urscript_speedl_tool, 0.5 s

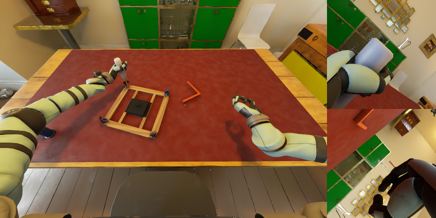R 354 368 304, 54 1 84, -84 5 54, 1, tips 15 29 90, 15 50 92, 6 36 62. L -184 367 520, 99 -7 15, 15 7 -99, 0, tips 31 -55 86, 16 -29 61, 5 -28 60. Base. Head 0 46. Camera 540, 0 84 55, 100 0 0

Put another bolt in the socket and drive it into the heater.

speedl(in_tool([0.000, 0.001, 0.000, 0.00, 0.00, 0.00]), a=5) # right
rq_move(250) # right
set_thumb([0.000, 0.000, 0.000]) # right
set_index([0.000, 0.000, 0.000]) # right
set_middle([0.000, 0.000, 0.000]) # right
speedl(in_tool([0.067, -0.007, 0.005, 0.00, 0.00, 0.00]), a=5) # left
rq_move(255) # left
set_thumb([0.000, 0.000, 0.000]) # left
set_index([0.000, 0.000, 0.000]) # left
set_middle([0.000, 0.000, 0.000]) # left
set_base([0.000, 0.000, 0.000])
set_head([0.00, 0.00])
